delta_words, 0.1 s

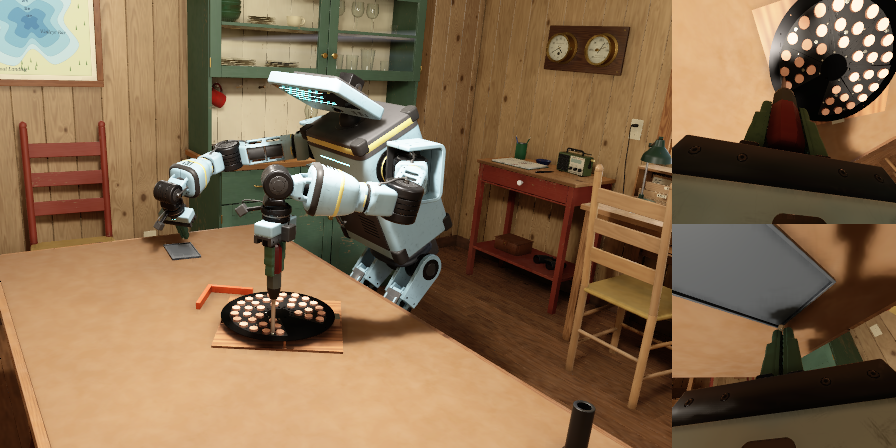R -488 678 2017, 13 85 51, -97 0 24, 2. L -113 518 1334, 0 100 1, 45 -1 89, 32. Base. Camera 719, 2 29 96, 100 -6 0

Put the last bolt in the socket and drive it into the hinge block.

R right 2 up 11 near 2 tipaway 0 close 2 L up 4 away 1 close 32 B500500500
